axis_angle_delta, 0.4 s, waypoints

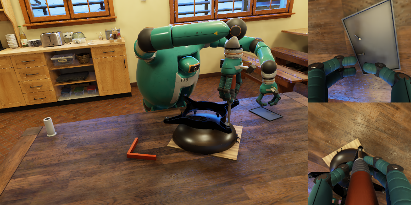R 581 -248 281, 1 0 -100, 0 -100 0, 18, tips 0 -19 146, 12 16 146, -12 17 146. L 498 262 38, 3 16 -99, -60 -79 -15, 11, tips 0 14 129, 12 -13 131, -12 -13 131. Base. Camera 1001 -917 614, -73 55 -41, 63 77 -8

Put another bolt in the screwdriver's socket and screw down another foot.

right position: 0.3 0.0 -0.5; gripper: 0.4; thumb: 0.0 2.0 -0.9; index: 0.0 -1.4 -0.6; middle: 0.0 -1.8 -0.7
left position: 0.0 0.0 0.0; gripper: 1.0; thumb: 0.0 0.0 0.0; index: 0.0 0.0 0.0; middle: 0.0 -0.1 0.0
base: 0.0 0.0 0.0
